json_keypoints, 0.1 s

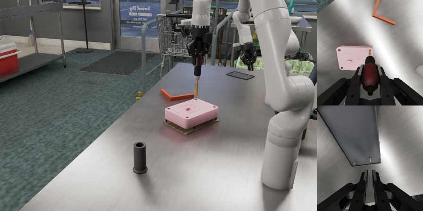R 205 -719 67, -29 23 -93, -61 -79 0, 10. L 403 -79 250, 1 -2 -100, -50 -86 1, 29. Camera 152 1186 579, 29 -87 -39, -95 -32 0
{"right": {"points": [239.8, -746.2, 178.5, 213.9, -706.7, 67.2, 195.5, -730.4, 67.1]}, "left": {"points": [401.4, -76.7, 369.9, 390.5, -100.0, 250.1, 415.2, -57.5, 249.7]}}

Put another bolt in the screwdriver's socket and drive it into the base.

{"right": {"points": [239.7, -746.1, 178.6, 213.9, -706.6, 67.2, 195.5, -730.3, 67.1]}, "left": {"points": [401.4, -76.6, 370.7, 397.8, -87.2, 250.8, 407.9, -70.0, 250.7]}}
